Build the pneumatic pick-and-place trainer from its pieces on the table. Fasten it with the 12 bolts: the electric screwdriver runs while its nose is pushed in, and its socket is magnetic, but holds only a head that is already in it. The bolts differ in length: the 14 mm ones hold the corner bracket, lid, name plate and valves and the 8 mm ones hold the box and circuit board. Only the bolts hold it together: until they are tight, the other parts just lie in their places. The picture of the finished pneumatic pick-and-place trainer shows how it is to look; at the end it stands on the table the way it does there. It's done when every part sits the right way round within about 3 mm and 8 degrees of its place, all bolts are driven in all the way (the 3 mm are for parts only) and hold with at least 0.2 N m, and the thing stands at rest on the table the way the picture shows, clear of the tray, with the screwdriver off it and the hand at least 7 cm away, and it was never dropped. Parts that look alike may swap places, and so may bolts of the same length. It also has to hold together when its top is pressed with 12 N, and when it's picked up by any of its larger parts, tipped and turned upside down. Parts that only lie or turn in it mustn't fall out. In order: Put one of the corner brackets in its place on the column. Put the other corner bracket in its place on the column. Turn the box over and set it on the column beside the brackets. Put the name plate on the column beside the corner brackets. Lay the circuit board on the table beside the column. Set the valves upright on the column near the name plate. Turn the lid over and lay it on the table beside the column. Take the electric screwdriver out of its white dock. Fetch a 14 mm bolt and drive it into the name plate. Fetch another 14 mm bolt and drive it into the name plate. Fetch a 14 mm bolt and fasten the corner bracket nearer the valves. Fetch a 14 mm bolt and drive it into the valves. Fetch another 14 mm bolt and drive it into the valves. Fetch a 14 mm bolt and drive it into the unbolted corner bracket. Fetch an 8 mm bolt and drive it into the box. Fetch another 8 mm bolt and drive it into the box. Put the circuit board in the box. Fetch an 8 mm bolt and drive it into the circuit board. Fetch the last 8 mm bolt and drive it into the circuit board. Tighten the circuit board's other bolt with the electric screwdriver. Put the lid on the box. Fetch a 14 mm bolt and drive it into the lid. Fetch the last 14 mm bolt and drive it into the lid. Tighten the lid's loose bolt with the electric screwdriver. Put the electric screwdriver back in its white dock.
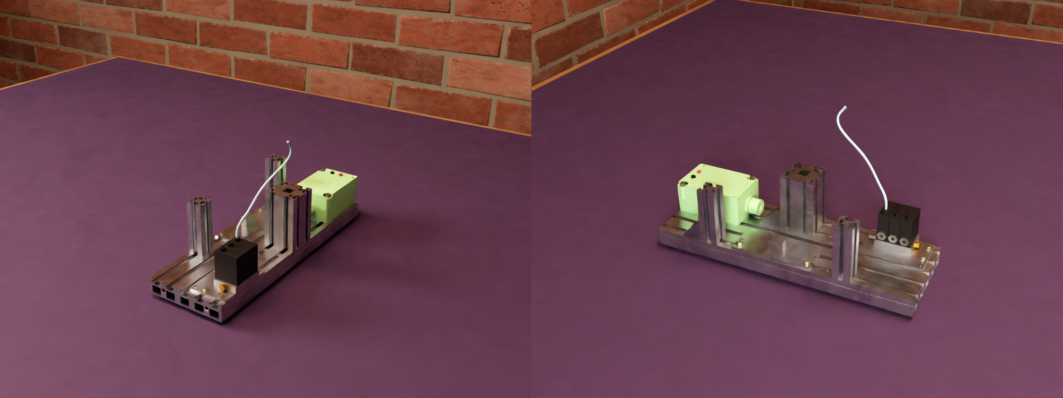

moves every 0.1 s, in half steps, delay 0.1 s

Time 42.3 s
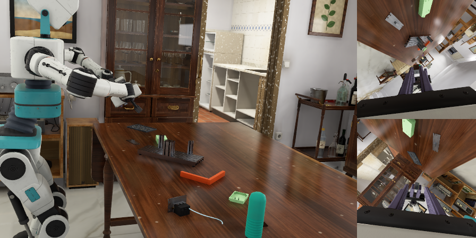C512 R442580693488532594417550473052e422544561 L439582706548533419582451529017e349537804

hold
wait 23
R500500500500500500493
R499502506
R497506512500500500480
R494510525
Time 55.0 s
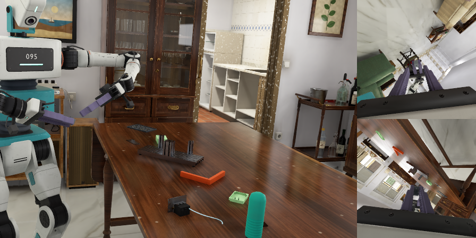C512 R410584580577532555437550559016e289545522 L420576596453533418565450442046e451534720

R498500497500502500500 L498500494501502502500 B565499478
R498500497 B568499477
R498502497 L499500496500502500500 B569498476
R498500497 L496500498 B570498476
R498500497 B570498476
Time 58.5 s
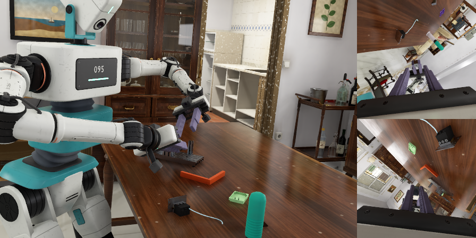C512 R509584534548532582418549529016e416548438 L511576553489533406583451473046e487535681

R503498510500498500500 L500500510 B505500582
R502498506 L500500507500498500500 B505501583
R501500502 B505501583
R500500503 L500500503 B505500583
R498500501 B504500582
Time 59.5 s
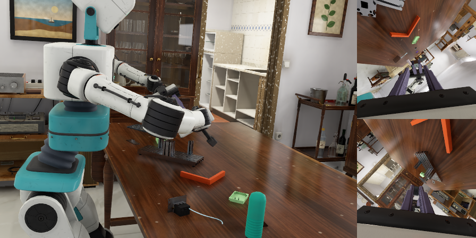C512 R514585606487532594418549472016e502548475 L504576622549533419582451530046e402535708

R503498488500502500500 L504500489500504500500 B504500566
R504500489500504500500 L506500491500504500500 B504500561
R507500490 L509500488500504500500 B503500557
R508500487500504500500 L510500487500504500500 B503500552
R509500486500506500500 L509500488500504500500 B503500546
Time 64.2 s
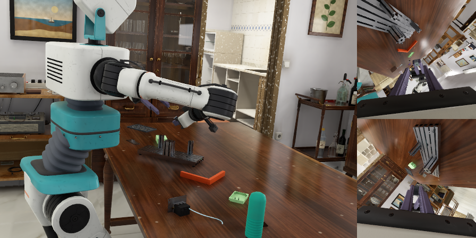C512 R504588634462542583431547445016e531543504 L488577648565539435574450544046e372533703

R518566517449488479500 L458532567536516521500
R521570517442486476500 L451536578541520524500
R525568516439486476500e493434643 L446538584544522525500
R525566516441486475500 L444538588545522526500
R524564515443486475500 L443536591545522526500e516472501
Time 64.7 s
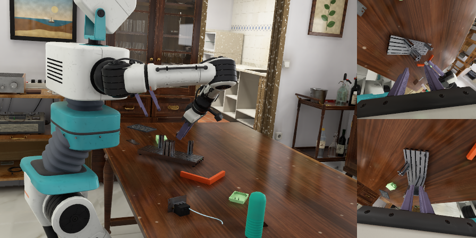C512 R509606638466583545447523418016e534525534 L476586668544571445589456513050e371528702

R512562516451488479500 L443534591547522525500
R494562515468492487500 L443534591547522525500
R482554513483496491500 L445534592545522526500
R481538512 L446528591545522526500
R486522508 L452524582541520524500
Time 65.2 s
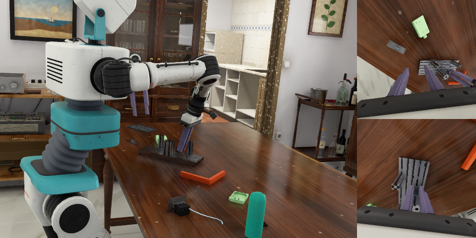C512 R510622642476596512456500410016e525525565 L460596694516596475596479480050e375523702

L459520569535516519500e510486500
R497504500 L470514550525512513500
L481508532516508508500
L489504518509506506500
hold
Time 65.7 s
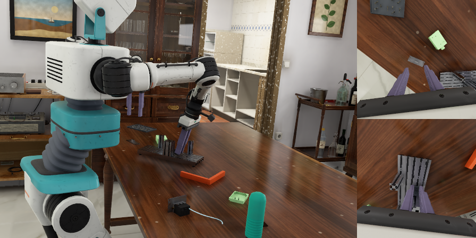C512 R508624643476596513456501410016e524527567 L452600708501600498594498466050e377520702

hold
hold
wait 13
R497500502498498501500
R489500506
R488504504499500498500
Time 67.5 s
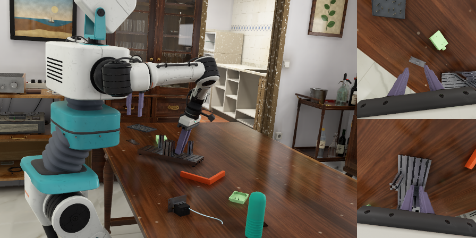C512 R508624643476596512457501410016e524527567 L451600708500600499594500465050e377520702

R496508501
R500510500
R498510501
R498506501
hold
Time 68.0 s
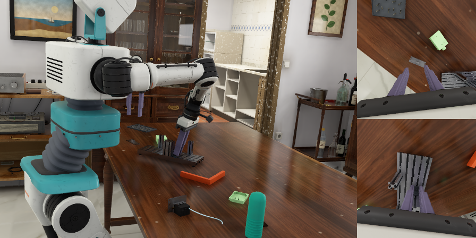C512 R507626643476596512457500410016e523528569 L451600708500600499594499465050e377520702

hold
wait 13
R498504501498500501515
R497504500498500501511
hold
R500502500
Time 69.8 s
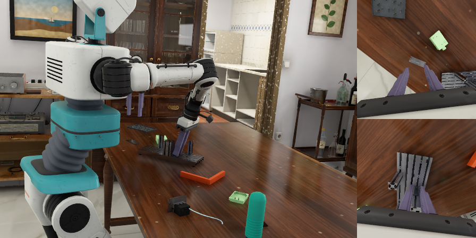C512 R507626643476596511457500410031e523528569 L451600708500600499594499465050e377520702

hold
R502492499
R500482497
R503466498
R506452498
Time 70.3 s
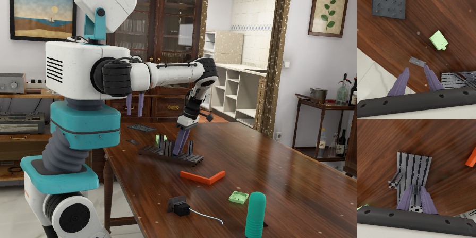C512 R507622643476596511457500410027e523526568 L451600708500600499594499465050e377520702

R506454498
R503466498
R502482499
hold
hold
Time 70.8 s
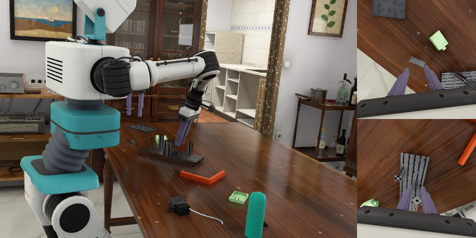C512 R508614643476596511457500410027e524522566 L451600708500600499594499465050e377520702

R500500500
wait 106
R500500500500500500504
R504500495500502500500
R508500487500508500500e505486486 L500502497
R516502468500518500500
R525504451500526500504
R535504433500536500500
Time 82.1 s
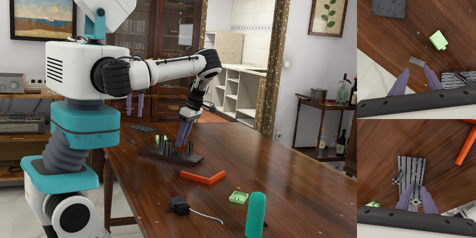C512 R510615638477596513448500415035e527518559 L451600708500600499594499465050e377520702

R538502418500544500504
R542502410500548500500e522476403
R545504408500548500504e520500391
R545504408500550500500e519520383
R545504408498550501504e512530380
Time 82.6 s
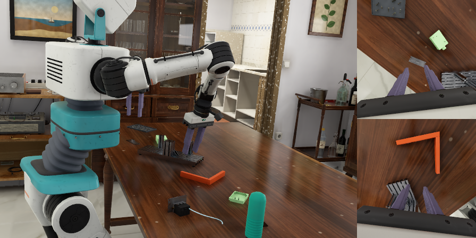C512 R522616614485596523417500444043e533516530 L451600708500600499594499465050e377521702

R547504406498550501500e500528384
R546506405498550501503e490530387
R546502405499550498500e481534389
R546502405499550498500
R546506405498550501500e465528404
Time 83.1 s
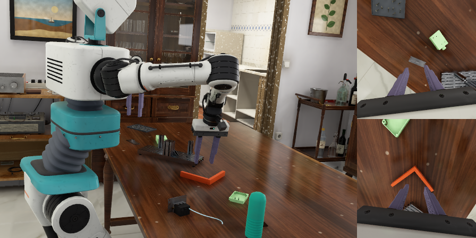C512 R533616591496596527401500484050e531523504 L452600708500600499594499465050e377520702

R546506405498548501505
R545504403498548501500
R545502403499550498500
R545502403499550498500
R545504403498550501500
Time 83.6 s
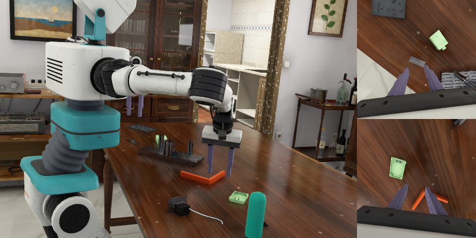C512 R547617562510596525407500536055e515531476 L452600708500600499594499465050e377521702

R547504404498550501500
R546504402499550498504
R545504401499550498500
R546504402498550501505
R545504403498550501500
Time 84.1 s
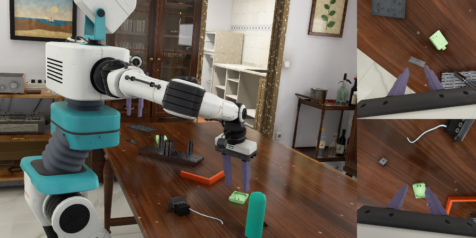C512 R558618538519596519431500572059e504536465 L451600708500600499594499465050e377521702

R543504405499548498500
R537504414499542498500
R533504427497536500500
R524504449497526500500e492508496
R513502468500516500504
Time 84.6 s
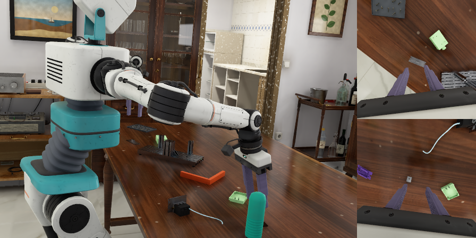C512 R569619514525597509466500594060e496538460 L451600708500600499594499465050e377521702

R507500482500510500500
hold
hold
R501500502500498500497
hold
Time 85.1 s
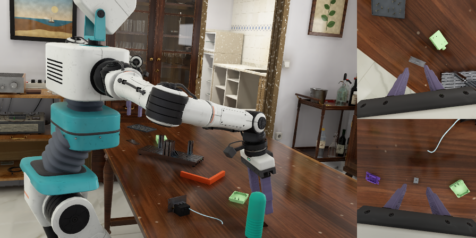C512 R571619509525597507475500597064e495539460 L452600708500600499594499465050e377521702

R500500500
R500500500499500498507
hold
hold
hold
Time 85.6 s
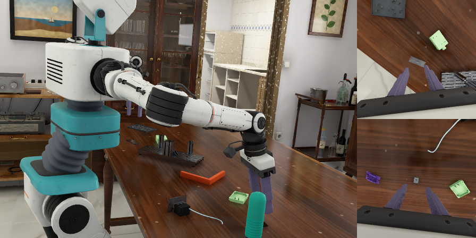C512 R571619509526596506474500597061e495539460 L452600708500600499594499465050e377521702

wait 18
R500502500500500500490
R502508499
R503516498500502500470
R508530497500504500500
R510540497500504500472
R509538498
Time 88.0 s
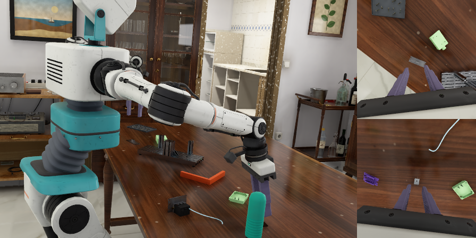C512 R573626508526596506476500597030e498538461 L451600708500600499594499465050e377521702

R508528501
R506520501
R504514502
R501508502
hold
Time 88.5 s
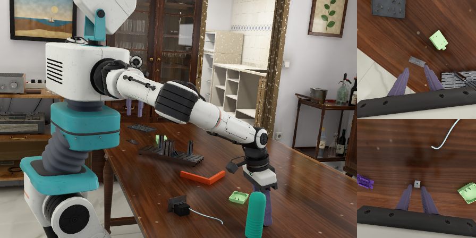C512 R574631509526596506476500597030e501538463 L452600708500600499594500465050e377521702

hold
R500500500502500499470
hold
R499500498500500500500
hold
R500500500
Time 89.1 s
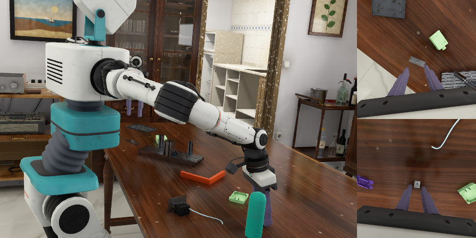C512 R574631509526596506476500597024e500538463 L452600708500600499594499465050e377521702

hold
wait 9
R500496500
R500486500
R496472505500500503500
R489460518500502507500
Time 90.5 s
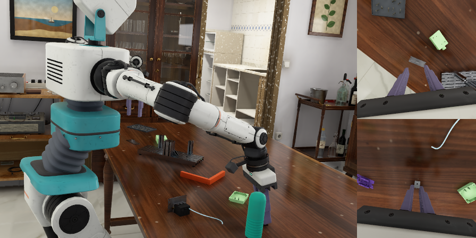C512 R574630509526596506476500597017e500538463 L452600708500600499594500465050e377521702

R479456536501504514500
R465460559501508524500
R452466579503510533500
R447466588503510538500
R445466590503510538500e557472552 L502500499500502500500
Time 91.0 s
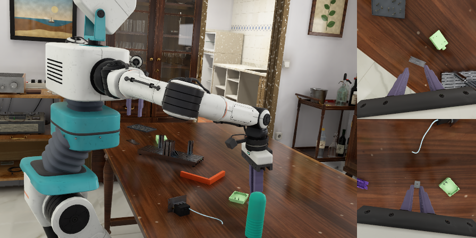C512 R565618524506600507483494598017e509534470 L452600708500600499594500465050e377521702

R446464591503510538500 L506498491502506499500
R448464590505512536500 L513496480503514498500
R448464590505512536500e545482559 L520494467506524495500
R446464591505510536500 L531488451508534491500
R448462590503510538500 L542486436509546488500
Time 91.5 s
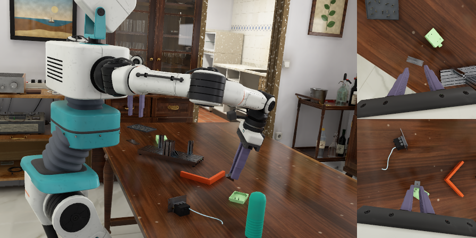C512 R550608549472595512497487599017e523529486 L455599702503600503588499452050e379519702

R448464590503512538500 L548486424510552487503
R448462590505512536500e530494563 L550484417512556486500
R448458590505512536500 L550482414511558484500e525484496
R449458592505512536500 L551482416508558481500
R448458590505510536500e520506560 L553480414507558480495
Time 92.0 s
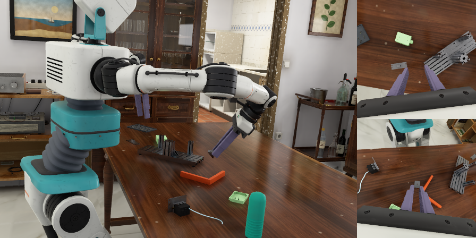C512 R537598571445582518511485598017e530528500 L466595683517598508557496418053e385516702

R449458592505510536500 L553480412506558478500
R451458590505512536500 L553482412503558475500
R451458590503512538500 L552482413501556472505
R452456592503512538500 L552480413500556470500
R452456592505512536500 L553482412498556471500e523508500
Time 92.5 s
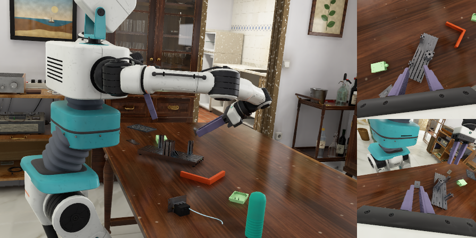C512 R523586596423557527526489596017e534532517 L480590659541591498505495400048e392514702

R453456591505512536500 L556492412498552474500
R455458589505512536500e500522550 L559508420497544477500
R458460587505512536500 L560524434497532482500e561520494
R464462578503510530500 L558538454497518490500
R472470559503508523500 L550542470498506494500
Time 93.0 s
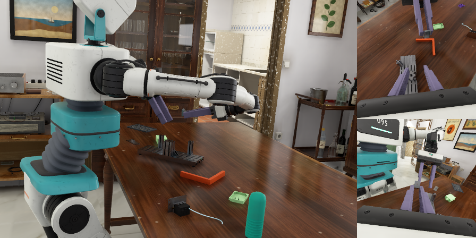C512 R511575621411527538538496592017e535538532 L495590636554581475460498408048e404518701

R480482540502506516500 L534536485
R490490523503504510500 L518522494
R496494508 L507510500
R498498501 L503502500
R500500500 L501500502500500500500
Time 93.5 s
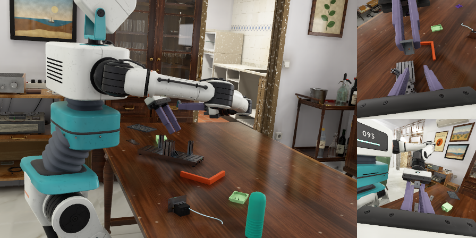C512 R506570631410514542542500591017e534542537 L503597631555579473458499409048e414522699

hold
hold
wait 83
L500500500500500500503
L496494501
L491484504500500500495
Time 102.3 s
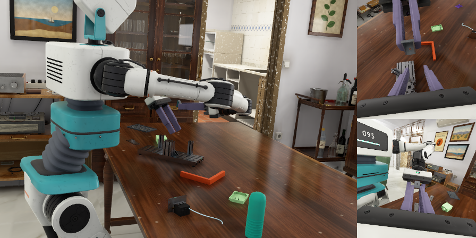C512 R506570631410514542542500591017e534542537 L503597632555579473458499409048e414522699

L478468511e471476505
L466452518501500502490
L454436522
L448426524500500500493
L453422521
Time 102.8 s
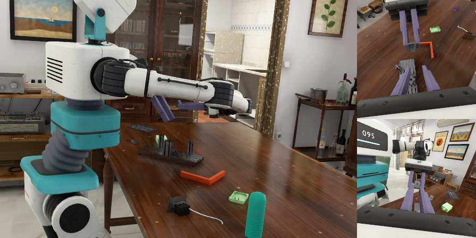C512 R506570631410514542542500591017e534542537 L495585636555579474458499409034e404516701

L465420514501500502496
L494426502e484464489
L526434488501500502497
L545452481
L550472477
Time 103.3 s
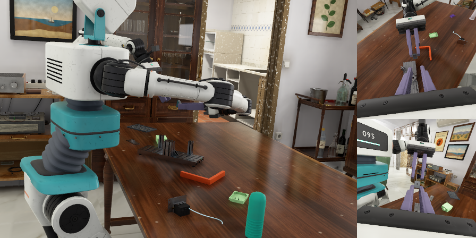C512 R506570631410514542542500591017e534542537 L494564636555580474458500409027e398507699

L543496480
L530514487
L521522491
L515520494
L509514496
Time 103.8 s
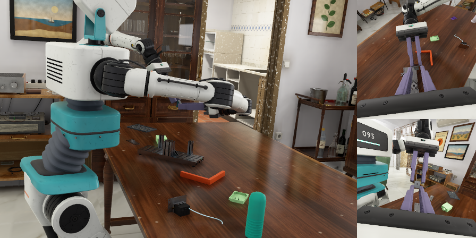C512 R506570631410514542542500591017e534542537 L502566633555580474458500409027e406506697

hold
hold
L500500500500500500473
L500500500
hold
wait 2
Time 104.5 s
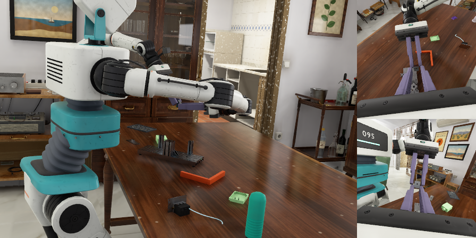C512 R506570631410514542542500591017e534542537 L503567632555580474458500409019e408506697

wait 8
R500500500500500500514
R500500500500500500509
hold
R498500501
hold
R503500498
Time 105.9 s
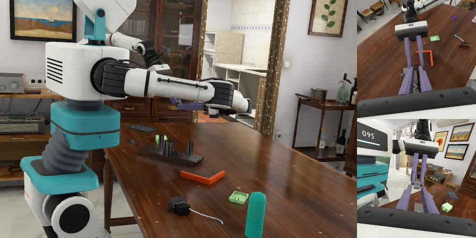C512 R506570631410514542543500591027e534542537 L503567632555580474458500409017e408506697

R512498493500500500506
R528496487
R541494481500500500516
R550492477
R552492476500500500512
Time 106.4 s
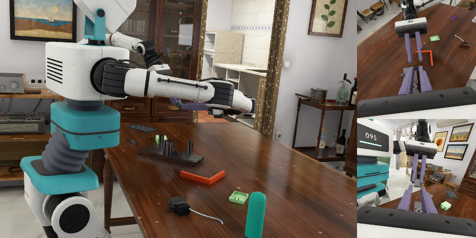C512 R512569629410514542543500590034e534542537 L503567632555580474458500409017e408506697

R543494480
R528496487
R514498492
hold
hold
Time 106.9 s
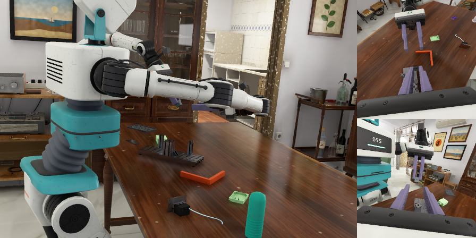C512 R521567624411514542543500590046e534542539 L503567632555580474458500409017e408506697

hold
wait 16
R502500499499500498500
R504502489498500497500 L504504502500494503500
R507508477497500492500 L506510505499482508500
R515516456494500485500 L510518507498468514500e533472477
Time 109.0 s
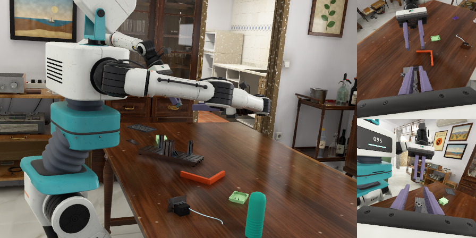C512 R522568622411517542543500590046e534541537 L503568633554581477464498407017e410505696

R520522437490500480500 L514526512499458518500
R524526419488500474500 L515530514498450524500
R528530408485500471500 L516532515498444527500
R530528404484500469500 L516532515498442527500
R530528404484498469504e488462428 L516532515498442524500
